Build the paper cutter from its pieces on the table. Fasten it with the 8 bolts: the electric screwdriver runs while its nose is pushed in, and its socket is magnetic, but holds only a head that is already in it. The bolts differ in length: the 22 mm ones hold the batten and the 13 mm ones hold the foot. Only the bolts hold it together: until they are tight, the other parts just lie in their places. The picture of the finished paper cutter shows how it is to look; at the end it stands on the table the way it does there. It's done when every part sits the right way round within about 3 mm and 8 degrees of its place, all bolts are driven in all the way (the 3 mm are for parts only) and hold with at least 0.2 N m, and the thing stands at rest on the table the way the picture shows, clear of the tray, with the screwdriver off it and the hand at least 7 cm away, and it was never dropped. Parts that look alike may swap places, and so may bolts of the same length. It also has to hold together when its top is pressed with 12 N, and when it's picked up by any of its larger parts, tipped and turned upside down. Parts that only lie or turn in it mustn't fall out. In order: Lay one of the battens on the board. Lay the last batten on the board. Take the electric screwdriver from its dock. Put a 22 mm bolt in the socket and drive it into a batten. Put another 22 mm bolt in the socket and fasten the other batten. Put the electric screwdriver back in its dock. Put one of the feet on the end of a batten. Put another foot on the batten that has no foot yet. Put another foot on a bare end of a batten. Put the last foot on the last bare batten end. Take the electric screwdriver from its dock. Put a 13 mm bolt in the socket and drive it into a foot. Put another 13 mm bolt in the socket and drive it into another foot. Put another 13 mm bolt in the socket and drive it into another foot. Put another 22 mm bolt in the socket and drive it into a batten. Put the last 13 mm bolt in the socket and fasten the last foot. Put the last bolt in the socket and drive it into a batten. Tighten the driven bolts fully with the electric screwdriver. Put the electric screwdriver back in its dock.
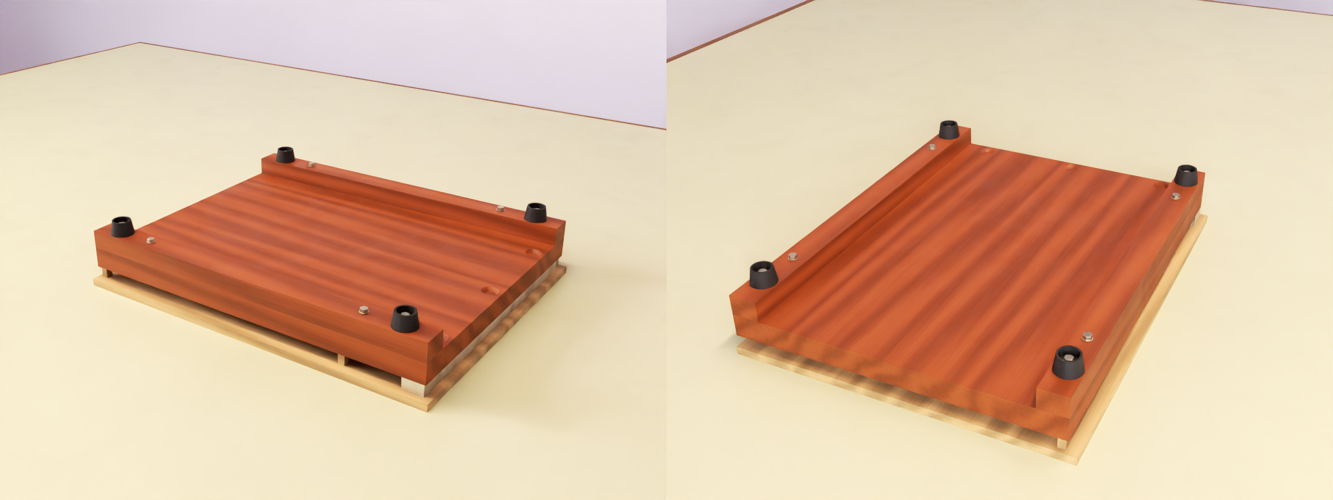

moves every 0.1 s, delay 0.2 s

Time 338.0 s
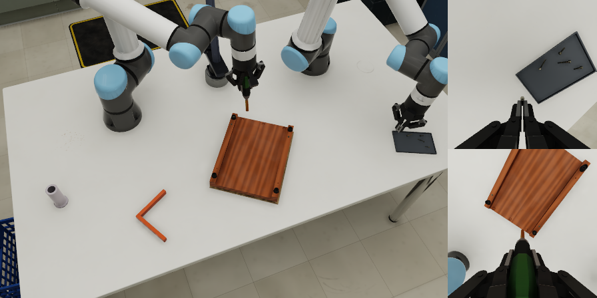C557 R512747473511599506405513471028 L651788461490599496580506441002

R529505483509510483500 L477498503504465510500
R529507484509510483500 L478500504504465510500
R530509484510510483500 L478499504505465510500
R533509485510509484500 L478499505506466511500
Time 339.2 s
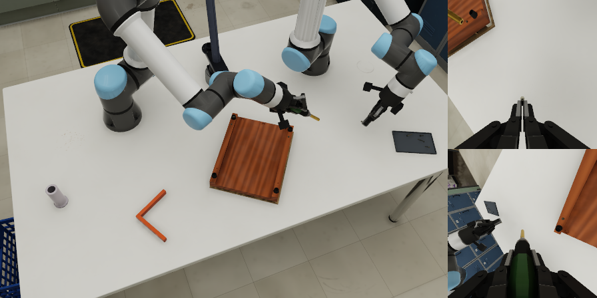C557 R557756455565571526424563517028 L621786466460590485545534583002

L474501504513470513500
R500500500500500499500 L471501504514471513500
L469501502514472513500
R500500500 L468501501512477511500
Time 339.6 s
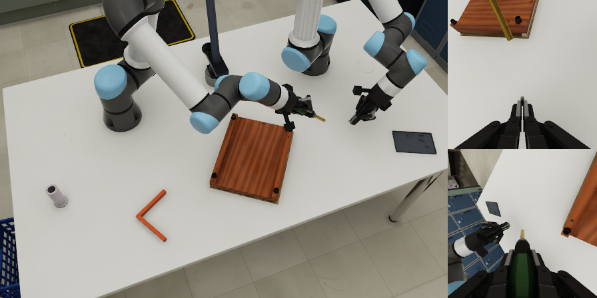C557 R560757455566570526425564517028 L610786467451585481496519598002

L469501500508485507500
L474502499505492504500
L482502498502497502500
L490501498
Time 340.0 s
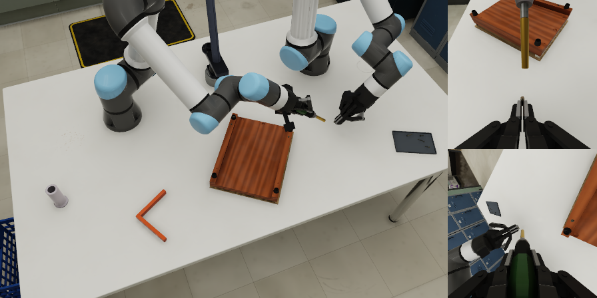C557 R560757455567570526426564517028 L596787467445581479466501594002

hold
hold
hold
hold
hold
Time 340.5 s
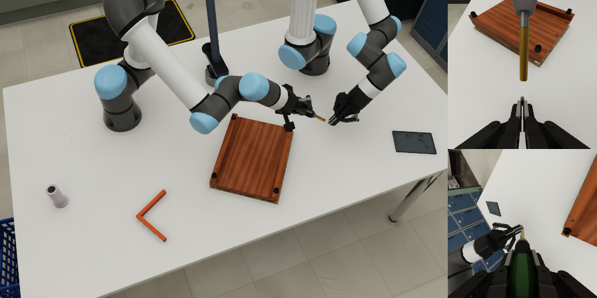C557 R560757455567570526426564517028 L592787467445581479464500593002

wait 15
R500500500
R504504501
R509509503
R510510503
R508508502
R505505501
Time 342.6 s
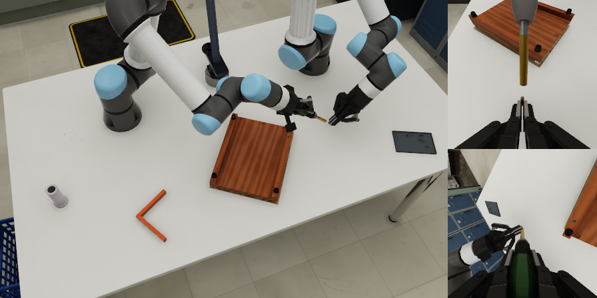C557 R562759456566570526425564517028 L592787467445581479464500593002

R504503501 L500499500
R502501501
L500500500
hold
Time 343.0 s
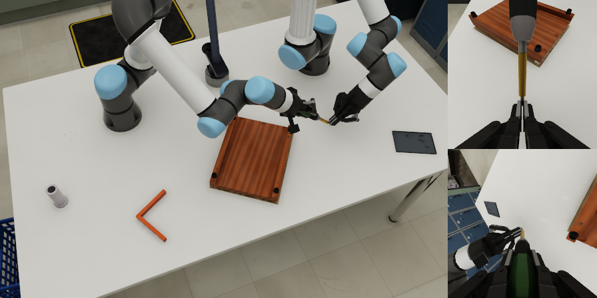C557 R565762457566570526425564517028 L592787467445581479464500593002

hold
R500500500
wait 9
R501499500
R502500500
R502501501
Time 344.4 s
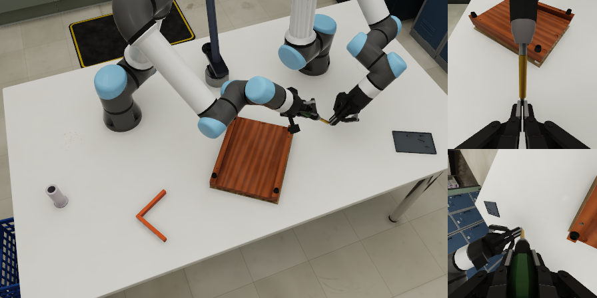C557 R565763457567570526426564517028 L592787467445581479464500593002

hold
hold
R501501500496495498500
R501500500486484495500
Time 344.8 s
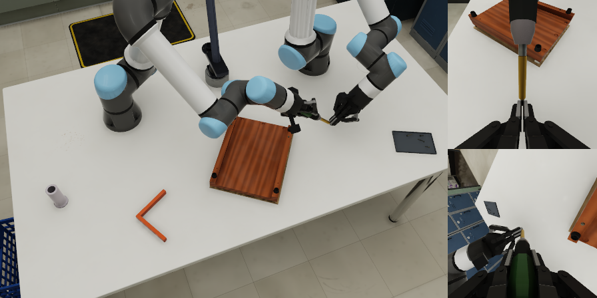C557 R566763457566570526425564517028 L592787467445581479464500593002

R501501500478476492500
R500501501475474491500
R500501500475474491500
R501501500475474491500
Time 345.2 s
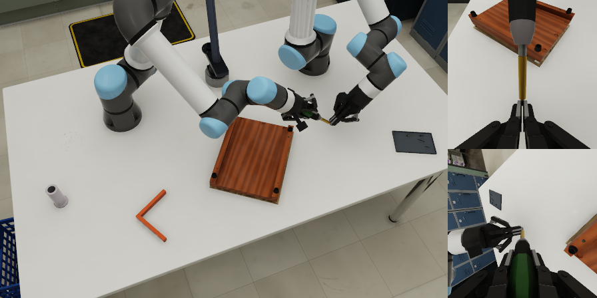C557 R566763457566570527432571482028 L592787467445581479464500593002

R501501500476474491500
R500501501478477492500
R500500501483483494500
R501500500492491497500
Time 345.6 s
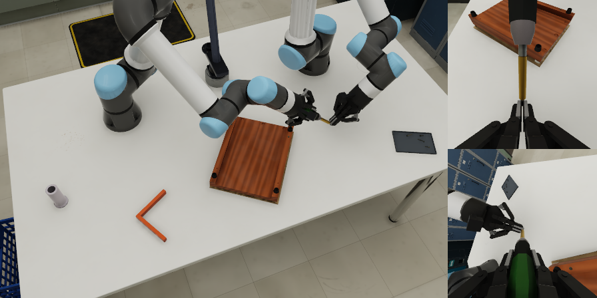C557 R566763457565571526458563435028 L592787467445581479464500593002

hold
hold
R500499500
hold
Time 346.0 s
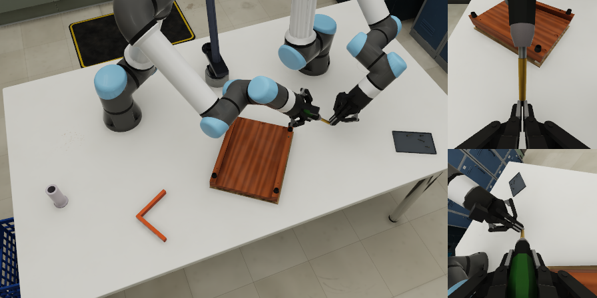C557 R566763457565571526469557424028 L592787467445581479464500593002

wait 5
R500500500500500499500
hold
hold
R501500500
hold
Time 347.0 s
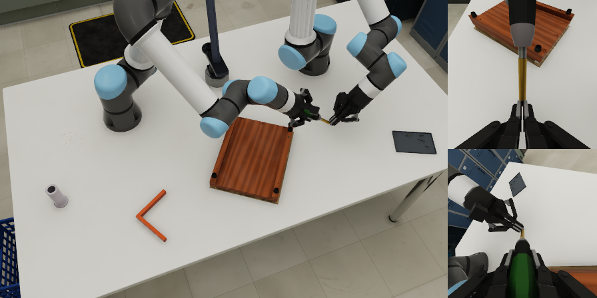C557 R566763457565571526469557424028 L592787467445581479464500593002

R501501501
L499500500500500500514
L499500500500500500510
R500500500
hold
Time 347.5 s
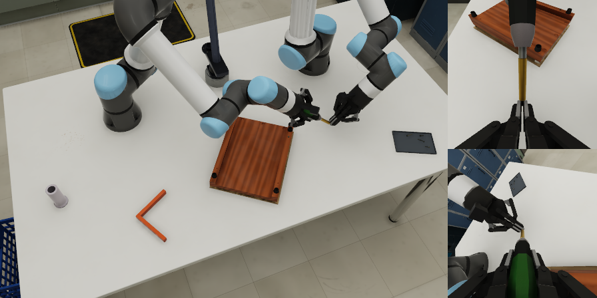C557 R566763457565571526469557424028 L592787467445581479464500593014

hold
hold
hold
hold
hold
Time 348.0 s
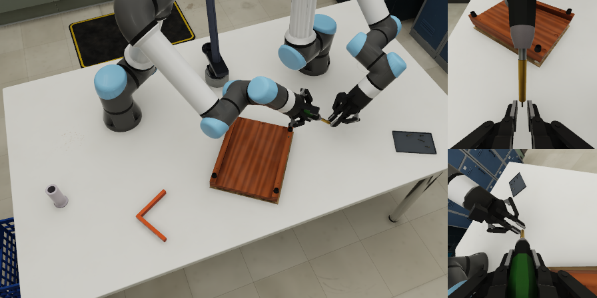C557 R566764457565571526469557424028 L592787467445581479464500593016

hold
hold
hold
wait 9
R498497499 L502498500
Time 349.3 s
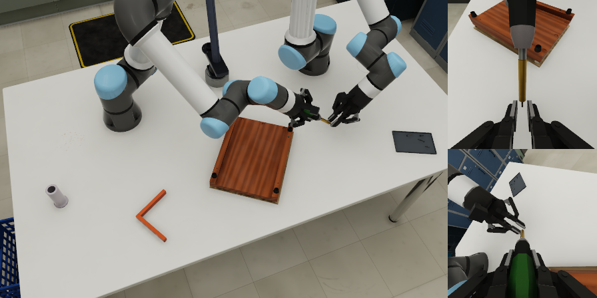C557 R566764457565571526469557424028 L592787467445581479464500593016

R494493498 L504494502
R486489496500501501500 L511489502499502499500
R476486492500501502500 L520485501497505498492
R468486486501502504500 L528487499493512495500
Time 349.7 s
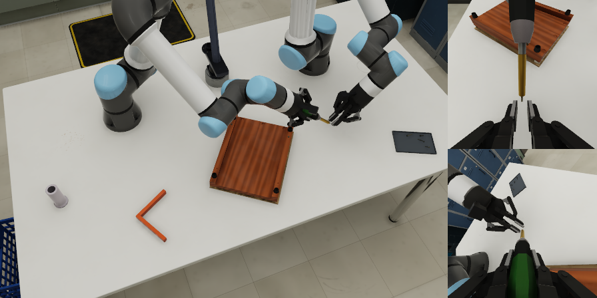C557 R564762456565571526468557424028 L593785467445581479465500594016

R464486481502503507500 L534492498488521492500
R463485480501504510500 L534496497486526490500
R462486481501506512500 L529498496486528489500
R462487481501507513500 L526498495485530488500
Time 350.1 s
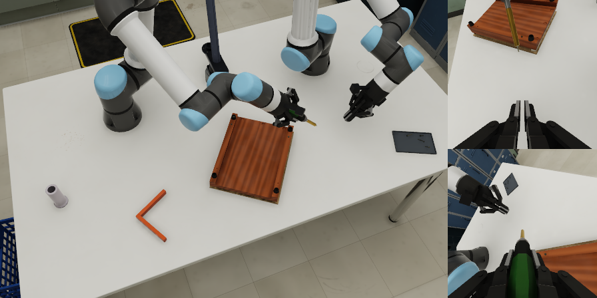C557 R550756450561575525461556426028 L607781467448583480488516598006

R463489481501507513500 L525499495486530488500
R465489481501508514500 L524499494486531488500
R467490481501509515500 L523498494486532489500
R468491482500510515500 L522499495487532489500
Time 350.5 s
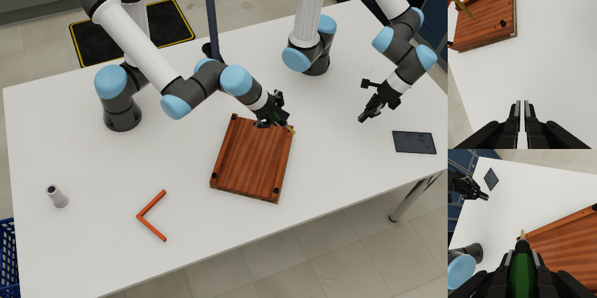C557 R534751441549585520445548432028 L618780465455588483535535587006

R467491483499510515500 L522499496488532489500
R466491482499510515500 L521500496489533489500
R466493481499510515500 L521501495489533489500
R466494481498510514500 L521501496490533490500
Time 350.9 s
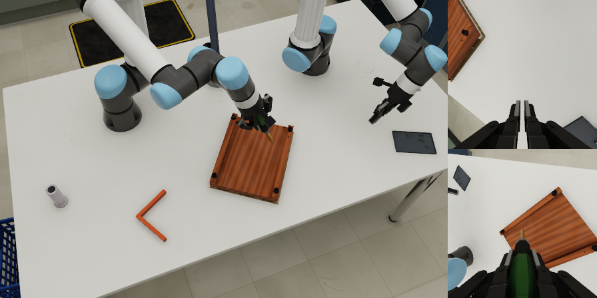C557 R520747434532594514426534441028 L628779463462591486576540551006

R466495481498510513500 L522501497490534490500
R467496480498509512500 L521501496491533491500
R467498482497509512500 L521501495492534490500
R466501483497508510500 L520501494493534491500
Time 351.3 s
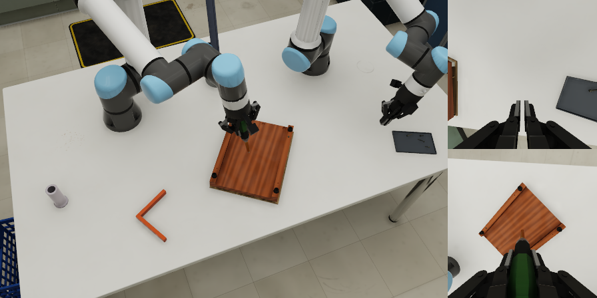C557 R505745425515599508413517453028 L637780461470595489595530500006

R463504482497507508500 L520501494493534491500
R467510484498505507500 L520502495494534491500
R475516486499503505500 L520502495495535492500
R483518490 L521502495496535492500
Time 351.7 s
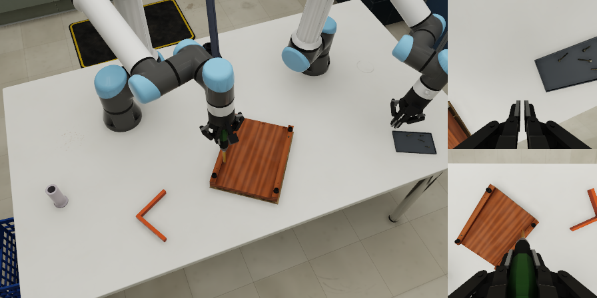C557 R490746417503600503407504463028 L646781459478597492585515449006

R492514495 L521502496496535492500
R497508498 L522501496496535492500
L523502497497534493500
L525503496498535493500
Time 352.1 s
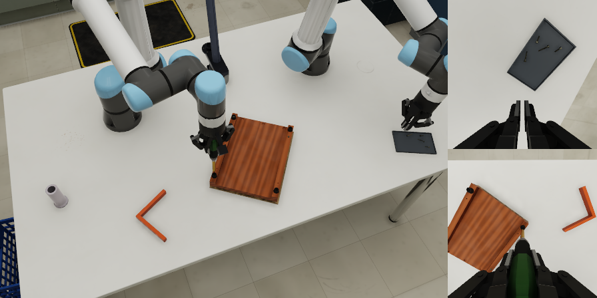C557 R484753414500600503407501464028 L656781457486599495547502412006

L527505495499534493500
L530507494500533494500
L532510494501532494500
L528514494501526496500
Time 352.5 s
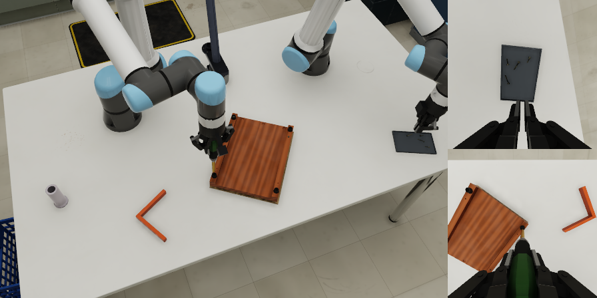C557 R484753414500600502407501464028 L668783455495600498496498400006

L522518495500517497500
L515518497500509498500
L507514499
L502508500
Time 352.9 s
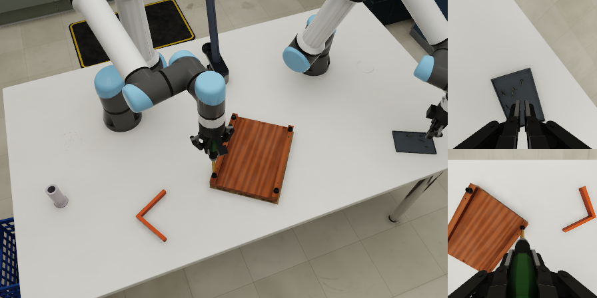C557 R484753414500600502407500464028 L679790453499600500463500407006

hold
L500501500
hold
hold
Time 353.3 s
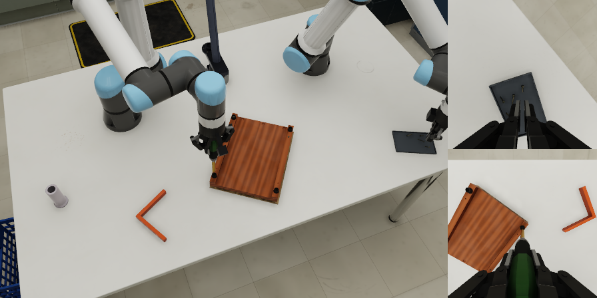C557 R484753414500600502407501464028 L680793453500600500462500407006

hold
hold
hold
hold
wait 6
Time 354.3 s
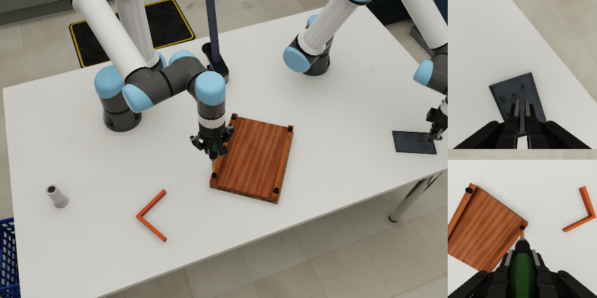C557 R484753414500600502407501464028 L680793453500600500462500407006

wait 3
R500502500
R501505499
R501507499
R500505500
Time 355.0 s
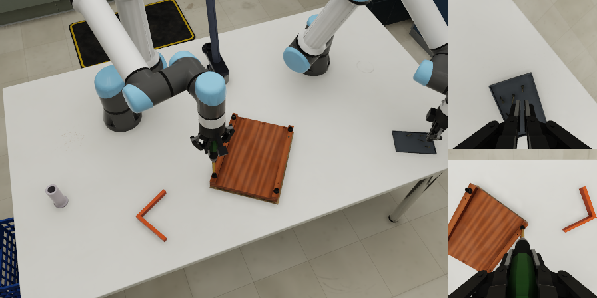C557 R484754414500600502407501464028 L680793453500600500462500407006

R500502500
R500500500
hold
hold
